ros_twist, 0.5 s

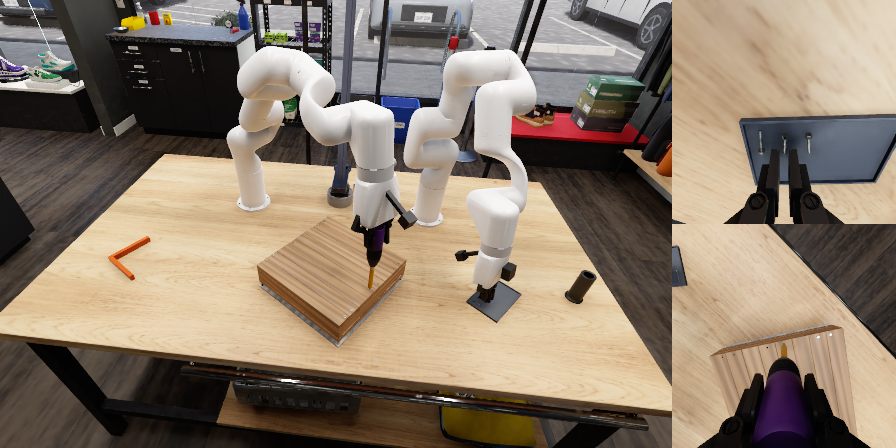R 529 128 283, 12 12 -99, 68 -73 0, 36. L 447 462 43, 12 12 -99, -73 69 0, 8. Camera 1147 87 807, -78 -7 -63, -11 99 3

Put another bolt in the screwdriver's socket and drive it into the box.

right_twist: {linear: {x: 0.000, y: 0.000, z: 0.000}, angular: {x: 0.00, y: 0.00, z: 0.00}}
right_gripper: {position: 0.000}
left_twist: {linear: {x: 0.000, y: 0.000, z: 0.000}, angular: {x: 0.00, y: 0.00, z: 0.00}}
left_gripper: {position: 0.009}
